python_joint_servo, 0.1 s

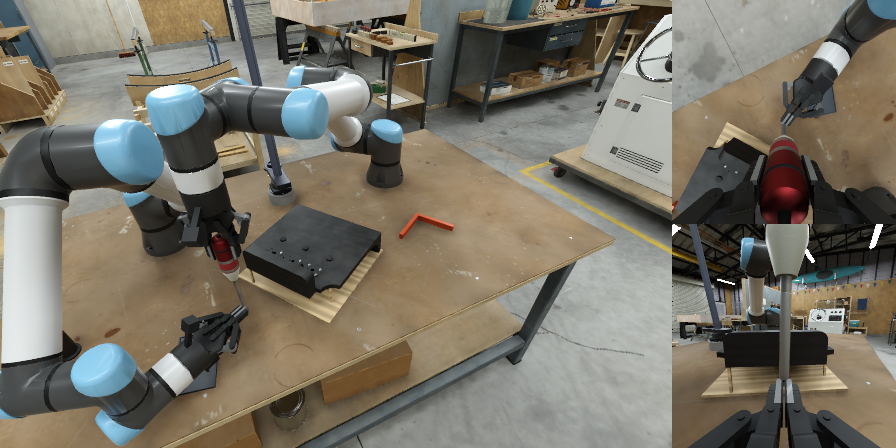R joints -17 46 87 43 47 0, 546 -259 94, -50 87 0, 87 50 0, 2. L joints 44 49 28 78 90 19, 541 -242 291, 0 -1 -100, -43 -90 1, 37. Camera 1076 -218 724, -72 29 -63, 41 91 -5
right.servo_j([-0.302, 0.800, 1.518, 0.750, 0.826, 0.004])
right.gripper.move(0.002)
left.servo_j([0.775, 0.857, 0.487, 1.360, 1.562, 0.334])
left.gripper.move(0.037)

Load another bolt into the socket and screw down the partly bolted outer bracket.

right.gripper.move(0.005)
left.servo_j([0.776, 0.857, 0.485, 1.358, 1.563, 0.335])
left.gripper.move(0.027)
